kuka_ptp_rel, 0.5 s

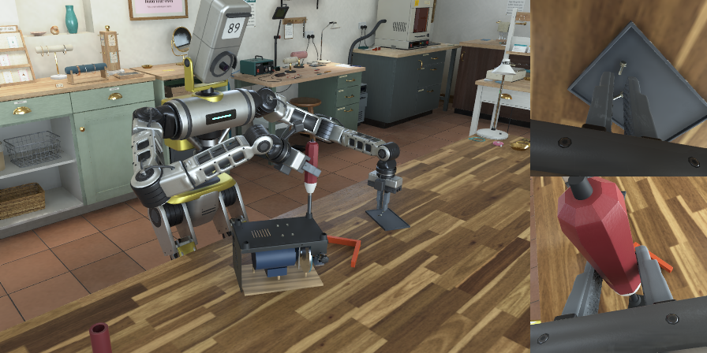R joints 72 31 -61 102 -87 58 -18, 460 46 1056, 12 82 -56, 99 -15 0, 33. L joints 27 60 -26 80 63 -89 -82, 424 475 792, 0 0 -100, 100 8 0, 11. Torso joints 391. Base. Camera 1279 -859 1531, -69 62 -38, 67 75 0

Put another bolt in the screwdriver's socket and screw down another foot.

R: PTP_REL {A1 -0.19, A2 0.09, A3 -0.03, A4 0.00, A5 -0.02, A6 -0.08, A7 -0.19}
R: GRIP(23.6)
L: PTP_REL {A1 -0.52, A2 -1.31, A3 -0.81, A4 -1.98, A5 -1.00, A6 2.13, A7 -1.63}
